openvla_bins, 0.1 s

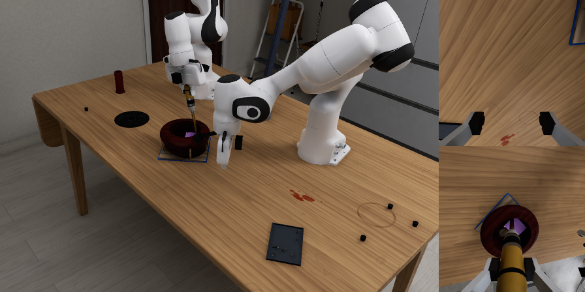R -116 -206 1527, 15 90 40, 65 21 -73, 30. L 20 38 1344, -3 85 53, 14 -52 84, 71. Camera 859, 3 -85 -53

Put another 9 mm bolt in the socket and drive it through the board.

129 128 127 128 128 128 0 128 128 128 128 128 128 225
